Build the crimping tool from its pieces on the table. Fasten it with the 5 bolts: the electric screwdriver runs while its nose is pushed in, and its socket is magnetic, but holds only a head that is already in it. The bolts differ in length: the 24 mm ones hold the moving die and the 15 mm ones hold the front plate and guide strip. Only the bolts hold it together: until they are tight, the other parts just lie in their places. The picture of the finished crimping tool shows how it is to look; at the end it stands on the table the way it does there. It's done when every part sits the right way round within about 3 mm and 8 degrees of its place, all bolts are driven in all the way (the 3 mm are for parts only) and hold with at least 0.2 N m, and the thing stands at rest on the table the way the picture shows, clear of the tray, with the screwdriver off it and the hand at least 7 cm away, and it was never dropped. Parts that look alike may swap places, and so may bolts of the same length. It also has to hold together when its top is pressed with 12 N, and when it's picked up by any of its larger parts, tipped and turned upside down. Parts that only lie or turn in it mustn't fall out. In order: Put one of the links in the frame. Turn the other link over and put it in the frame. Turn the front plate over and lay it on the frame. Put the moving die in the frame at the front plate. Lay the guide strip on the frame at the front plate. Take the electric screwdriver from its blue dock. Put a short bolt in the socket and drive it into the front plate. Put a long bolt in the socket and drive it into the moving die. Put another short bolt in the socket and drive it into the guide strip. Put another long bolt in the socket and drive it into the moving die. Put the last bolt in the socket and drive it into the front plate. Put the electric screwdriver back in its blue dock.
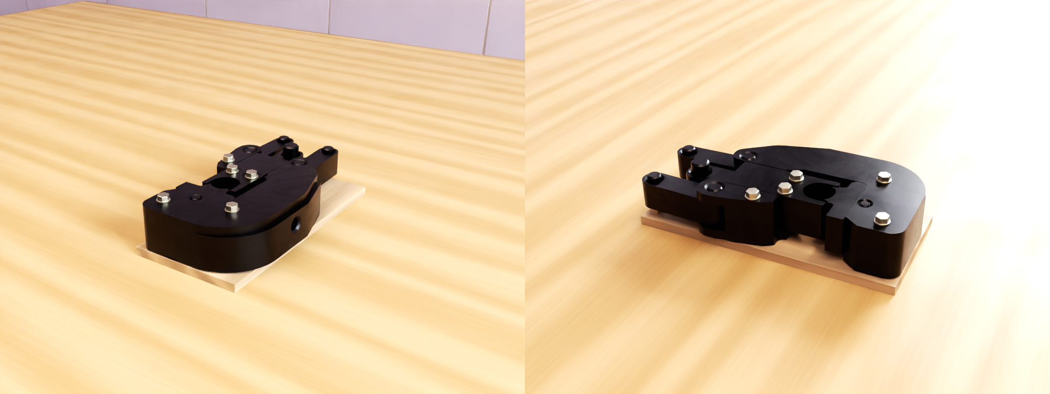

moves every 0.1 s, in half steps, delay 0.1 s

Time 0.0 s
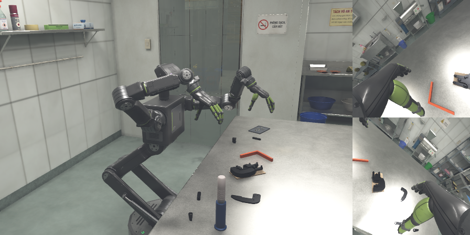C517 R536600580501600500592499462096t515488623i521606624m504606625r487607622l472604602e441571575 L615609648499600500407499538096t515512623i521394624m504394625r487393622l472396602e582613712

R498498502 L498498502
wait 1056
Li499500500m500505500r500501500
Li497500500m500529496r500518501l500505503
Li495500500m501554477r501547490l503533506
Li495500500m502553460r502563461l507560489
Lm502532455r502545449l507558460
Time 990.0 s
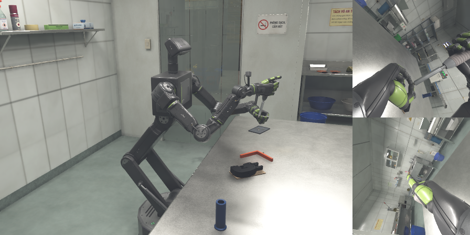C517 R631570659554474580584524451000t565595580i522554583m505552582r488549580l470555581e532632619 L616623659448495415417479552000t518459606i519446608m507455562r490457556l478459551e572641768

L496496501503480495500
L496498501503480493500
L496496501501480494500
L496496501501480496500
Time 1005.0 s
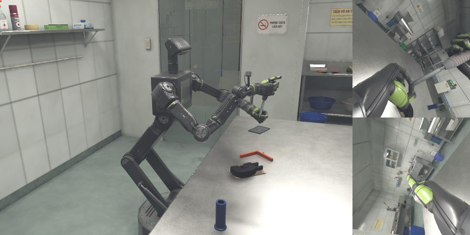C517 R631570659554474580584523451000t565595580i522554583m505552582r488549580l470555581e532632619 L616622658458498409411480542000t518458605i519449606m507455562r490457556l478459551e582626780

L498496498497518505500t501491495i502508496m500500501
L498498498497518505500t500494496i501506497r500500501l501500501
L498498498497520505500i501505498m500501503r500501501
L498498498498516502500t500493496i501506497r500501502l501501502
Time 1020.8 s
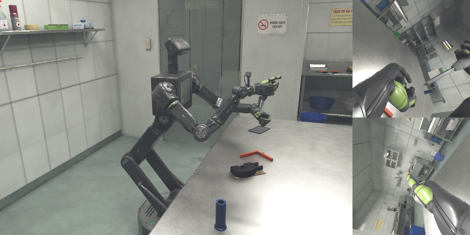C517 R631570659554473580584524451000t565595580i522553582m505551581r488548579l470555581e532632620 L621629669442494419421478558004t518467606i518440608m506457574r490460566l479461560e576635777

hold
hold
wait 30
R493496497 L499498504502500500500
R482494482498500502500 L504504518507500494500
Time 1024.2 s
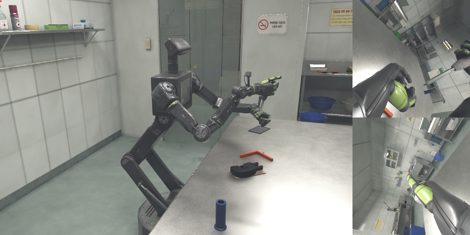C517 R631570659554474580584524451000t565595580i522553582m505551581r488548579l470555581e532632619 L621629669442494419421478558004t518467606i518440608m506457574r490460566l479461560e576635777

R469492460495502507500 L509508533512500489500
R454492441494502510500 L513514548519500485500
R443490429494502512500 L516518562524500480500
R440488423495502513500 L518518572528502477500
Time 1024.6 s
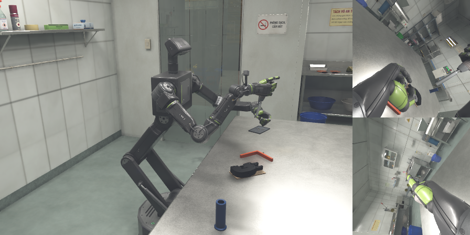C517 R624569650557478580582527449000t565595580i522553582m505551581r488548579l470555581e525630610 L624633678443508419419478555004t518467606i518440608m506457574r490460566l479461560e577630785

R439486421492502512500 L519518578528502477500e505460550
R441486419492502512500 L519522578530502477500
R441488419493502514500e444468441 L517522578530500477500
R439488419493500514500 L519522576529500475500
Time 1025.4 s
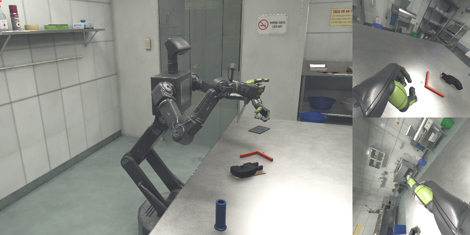C517 R600566616562495579575536444000t565595580i522553582m505551581r488548579l470555581e504620589 L633644709452557433414485548004t518467606i518440608m506457574r490460566l479461560e575617801

R443506427492506508500 L517522574530502477500
R455542444489508498500 L516522572528502477500
R469572464488512490500 L516526572528500477500
R488592490488514482500 L518526574530500477500
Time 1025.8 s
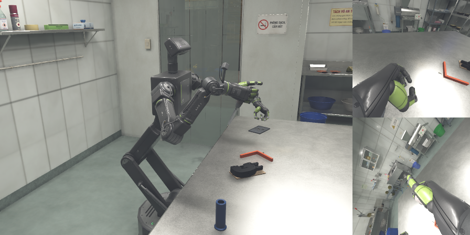C517 R588572599566503575570534437000t565595580i522553582m505551581r488548579l470555581e487623586 L638652728465579450412490546004t518467606i518440608m506457574r490460566l479461560e571611809

R500596510489514478500 L521524575530500477500
R506600519490514475500 L521524575530502477500
R507600521488514476500 L521522575530502477500
R506600519488514476500 L518522574529500475500
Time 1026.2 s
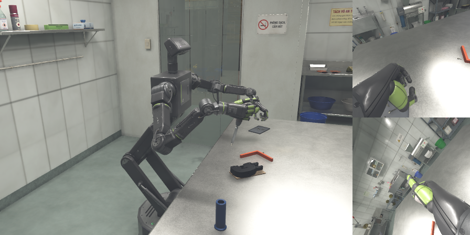C517 R589593601574497568567517428000t565595580i522553582m505551581r488548579l470555581e478642601 L643658745480593469411495544004t518467606i518440608m506457574r490460566l479461560e568608814

R505596515491512477500 L514524573529500475500
R505584511492510483500 L511526569528500477500
R504564507495508489500 L512524561524500480500
R500540502497504495500 L510520545519500485500
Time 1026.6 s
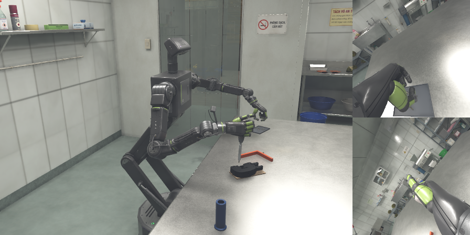C517 R590613603578490561562502422000t565595580i522553582m505551581r488548578l470555581e472652614 L647664761496599490410501544004t518467606i518440608m506457574r490460566l479461560e564605819

R498522500 L509514531514500489500
R498510498 L503506516
R498504500 Le502492502
hold
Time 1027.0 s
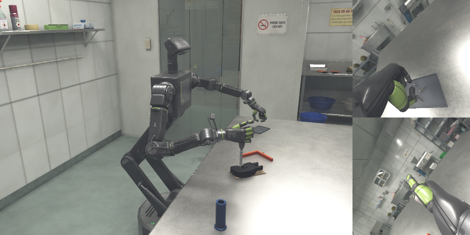C517 R591618603579489561561500421000t565595580i522553582m505551581r488548578l470555581e471652615 L649667767502600498410503544004t518467606i518440608m506457574r490460566l479461560e564604819

hold
hold
hold
hold
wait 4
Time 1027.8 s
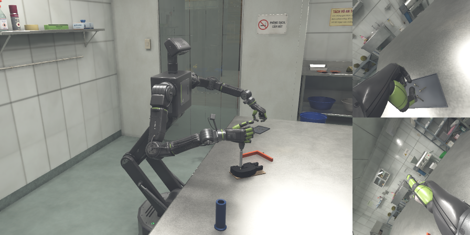C517 R591618604579489561561501421000t565595580i522553582m505551581r488548578l470555581e471652615 L649667767502600498410503544004t518467606i518440608m506457574r490460566l479461560e564604819

hold
hold
hold
R496498501500500500500
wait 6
R498496498
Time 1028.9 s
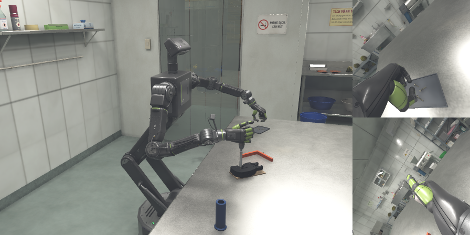C517 R590618604579489561561501421000t565595580i522553582m505551581r488548578l470555581e470653615 L649667767502600498410503544004t518467606i518440608m506457574r490460566l479461560e564604819

hold
hold
hold
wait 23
R499498504498500500500
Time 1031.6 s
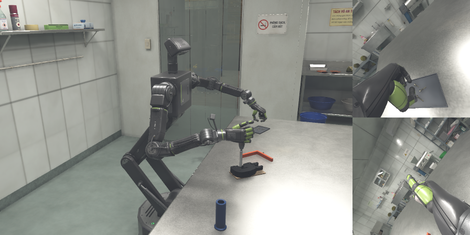C517 R591618604579489561561501421000t565595580i522553582m505551581r488548578l470555581e471653615 L649667767502600498410503544004t518467606i518440608m506457574r490460566l479461560e564604819

R500500508
R500502508498500500500
R498504502
R498504500
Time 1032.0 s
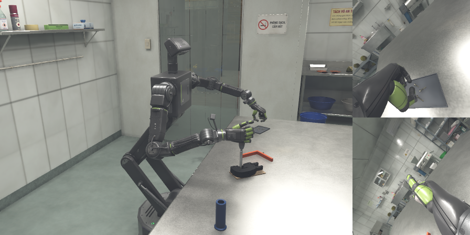C517 R591618605579489561561500421000t565595580i522553582m505551581r488548578l470555581e471653616 L649667767502600498410503544004t518467606i518440608m506457574r490460566l479461560e564604819

R496504499
R496502499
R493502497
hold
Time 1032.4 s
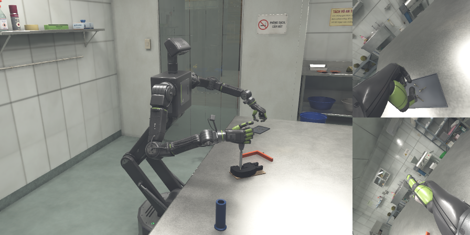C517 R590620605579490561561500421000t565595580i522553582m505551581r488548578l470555581e470653616 L649667767502600498410503544004t518467606i518440608m506457574r490460566l479461560e564604819

R493500497
R493500497
R493500497
R493500497
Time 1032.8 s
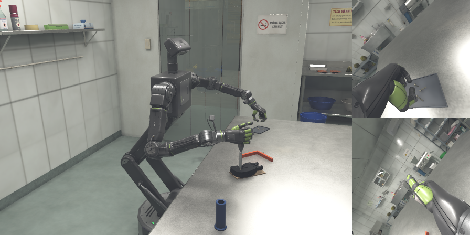C517 R590620605579490561561500421000t565595580i522553582m505551581r488548579l470555581e469653616 L649667767502600498410503544004t518467606i518440608m506457574r490460566l479461560e564604819

hold
R495500497
R493502497
R496502499
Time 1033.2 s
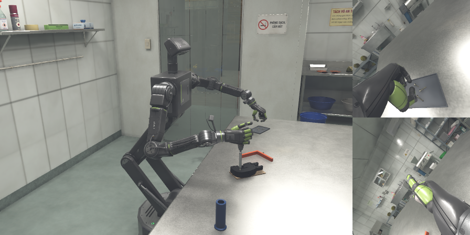C517 R589620604579490561561500421000t565595580i522553582m505551581r488548579l470555581e468652615 L649667767502600498410503544004t518467606i518440608m506457574r490460566l479461560e564604819

R502502500
R506502501
R506502501
hold
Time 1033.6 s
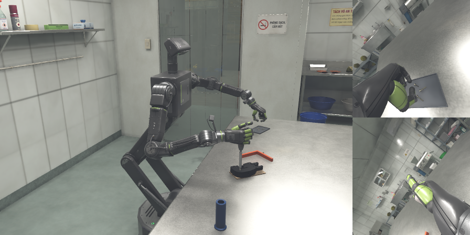C517 R590620605579490561561500421000t565595580i522553582m505551581r488548579l470555581e469653616 L649667767503600498410503544004t518467606i518440608m506457574r490460566l479461560e564604819

R500502500
hold
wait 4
R498498500
R498494500
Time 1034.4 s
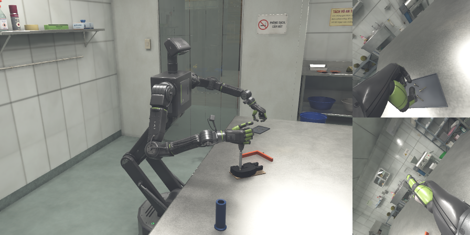C517 R590620605579490561561500421000t565595580i522553582m505551581r488548579l470555581e470653616 L649667767503600498410503544004t518467606i518440608m506457574r490460566l479461560e564604819

R498492500
R500488500
R500488502i500499499m500499498
R500490502
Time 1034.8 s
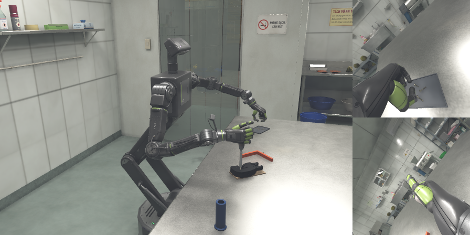C517 R591619605579490561561500421000t565595580i522553582m505551581r488548578l470555581e470653616 L649667767502600498410503544004t518467606i518440608m506457574r490460566l479461560e564604819

R500494502
hold
Ri500499499
hold
hold
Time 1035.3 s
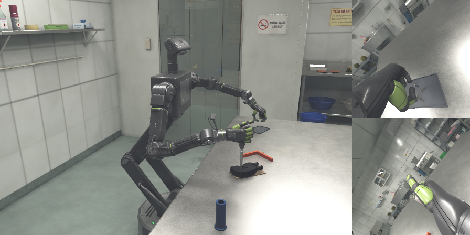C517 R591618605579490561561500421000t565595580i522552581m505550580r488548578l470555581e471653616 L649667767502600498410503544004t518467606i518440608m506457574r490460566l479461560e564604819

hold
Ri500499498
hold
hold
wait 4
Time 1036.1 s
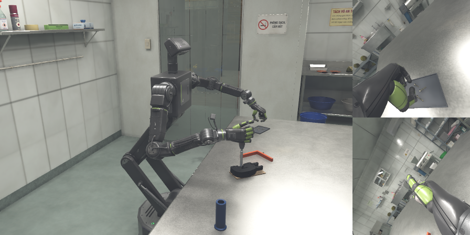C517 R591618605579490561561500421000t565595580i522552581m505550580r488548578l470555581e471653616 L649667767502600498410503544004t518467606i518440608m506457574r490460566l479461560e564604819

hold
hold
hold
hold
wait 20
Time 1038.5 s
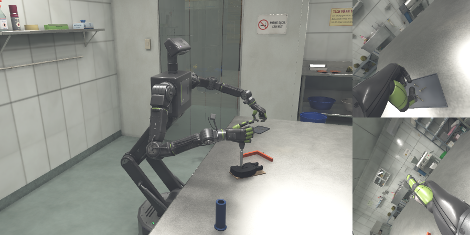C517 R591618605579490561561500421000t565595580i522552581m505550580r488548578l470555581e471653616 L649667767502600498410503544004t518467606i518440608m506457574r490460566l479461560e564604819

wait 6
R498500498498500502500
R498502498
R496502499
R496502499
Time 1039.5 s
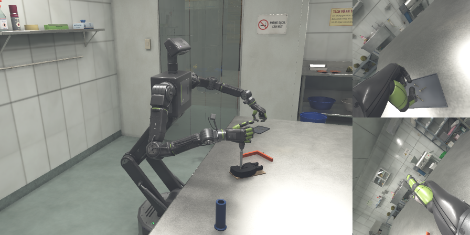C517 R591619605579490561561500421000t565595580i522552581m505550580r488548578l470555581e471653616 L649667767502600498410503544004t518467606i518440608m506457574r490460566l479461560e564604819

R494502499
R493502497
R493500497
R493500497
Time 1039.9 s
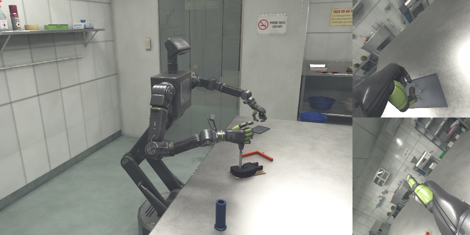C517 R590620605579490561561500421000t565595580i522552581m505550580r488548578l470555581e470653616 L649667767502600498410503544004t518467606i518440608m506457574r490460566l479461560e564604819

hold
R494500499
R493502497
R493502495
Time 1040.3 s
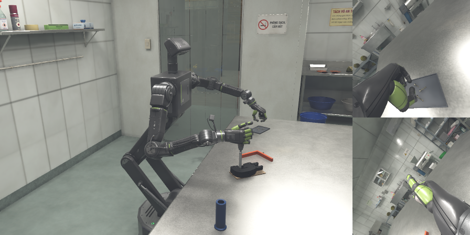C517 R590620605579490561561500421000t565595580i522552581m505550580r488548578l470555581e469653616 L649667767502600498410503544004t518467606i518440608m506457574r490460566l479461560e564604819

R493502495
hold
R498502498
R502502500
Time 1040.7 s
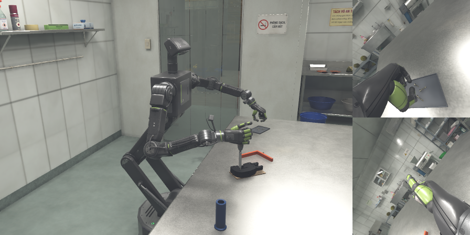C517 R589620604579491561561500421000t565595580i522552581m505550580r488548579l470555581e468652615 L649667767503600498410503544004t518467606i518440608m506457574r490460566l479461560e564604819

R504502501
R504504501
hold
R500502500
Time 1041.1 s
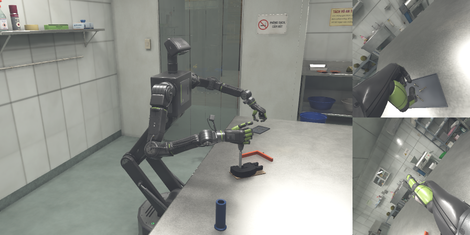C517 R590620605579491561561500421000t565595580i522552581m505550580r488548578l470555581e469652615 L649667767503600498410503544004t518467606i518440608m506457574r490460566l479461560e564604819

R500502500
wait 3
R498500500
R498496498
R500494500
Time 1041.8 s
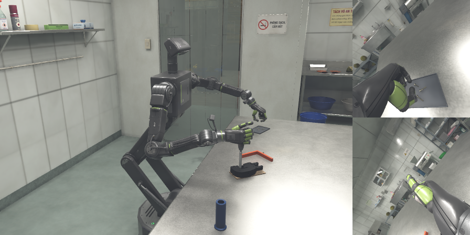C517 R590620605579491561561500421000t565595580i522552581m505550580r488548578l470555581e469653615 L649667767503600498410503544004t518467606i518440608m506457574r490460566l479461560e564604819

R500490500
R500486502
R500488502
R500492502
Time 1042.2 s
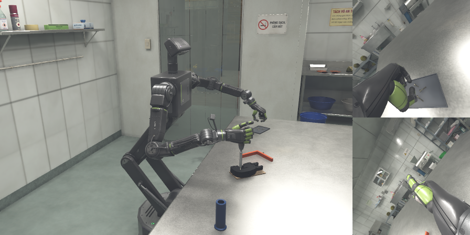C517 R591618605579491561561500421000t565595580i522552581m505550580r488548578l470555581e471653615 L649667767502600498410503544004t518467606i518440608m506457574r490460566l479461560e564604819

hold
hold
hold
hold
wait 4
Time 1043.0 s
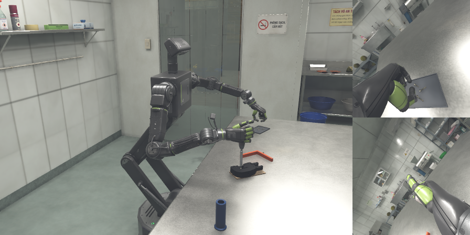C517 R591618605579490561561500421000t565595580i522552581m505550580r488548578l470555581e471653616 L649667767502600498410503544004t518467606i518440608m506457574r490460566l479461560e564604819

hold
hold
hold
hold
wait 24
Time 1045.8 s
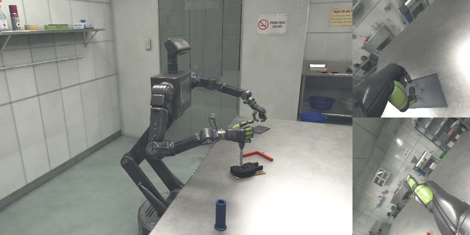C517 R591618605579490561561500421000t565595580i522552581m505550580r488548578l470555581e471653616 L649667767502600498410503544004t518467606i518440608m506457574r490460566l479461560e564604819

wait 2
R498500498498500502500
R500504498
R499504496498500502500
R497502497
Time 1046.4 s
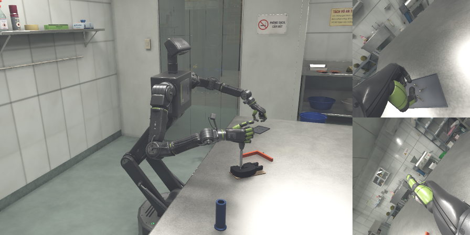C517 R591619605579492561561500421000t565595580i522552581m505550580r488548578l470555581e471653615 L649667767502600498410503544004t518467606i518440608m506457574r490460566l479461560e564604819

R494500499
R494500499
R494500499
hold
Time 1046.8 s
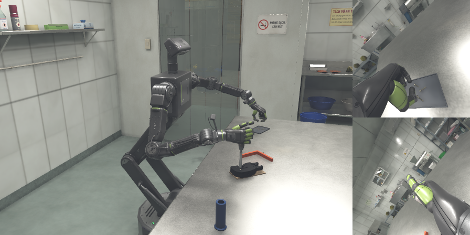C517 R591620605579492561561501421000t565595580i522552581m505550580r488548578l470555581e470652615 L649667767503600498410503544004t518467606i518440608m506457574r490460566l479461560e564604819

R496500499
R495500497
R493500497
R493498497
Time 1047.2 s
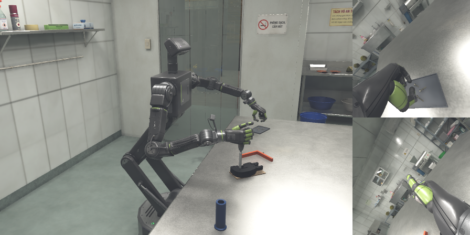C517 R590620604579492561561501421000t565595580i522552581m505550580r488548578l470555581e469652615 L649667767502600498410503544004t518467606i518440608m506457574r490460566l479461560e564604819

R491498498
hold
hold
R500498500
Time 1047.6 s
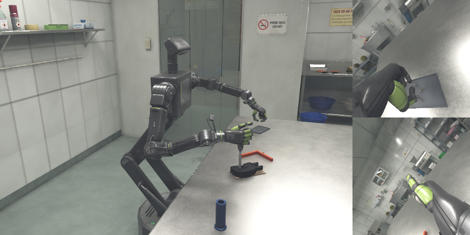C517 R589620604579492561561500421000t565595580i522551580m505550580r488548578l470555581e468652615 L649667767502600498410503544004t518467606i518440608m506457574r490460566l479461560e564604819

R502498502
R505498503
hold
hold
